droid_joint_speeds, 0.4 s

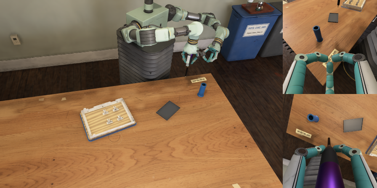R joints 120 25 -104 97 -98 106 -20, 479 -98 291, 2 -2 -100, -58 -82 1, 24, tips 0 -22 144, 17 8 144, -17 8 144. L joints 62 58 -60 107 -89 71 -124, 486 164 160, 11 -76 -64, -81 -44 39, 12, tips 0 14 133, 12 -7 132, -12 -7 133. Torso joints 297. Base. Camera 1026 -1100 1165, -47 49 -73, 71 70 2

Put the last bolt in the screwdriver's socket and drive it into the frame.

[0.06, 0.60, -0.12, 0.35, -0.12, 0.05, 0.40, 0.94, 0.000, 0.000, 0.000, 0.000, 0.000, 0.000, 0.000, 0.000, 0.000, 0.86, 0.03, -0.65, 0.02, -0.90, 1.23, -0.18, 0.92, 0.000, 0.000, 0.000, 0.000, 0.000, 0.000, 0.000, 0.000, 0.000, 0.000, 0.000, 0.000, 0.000]
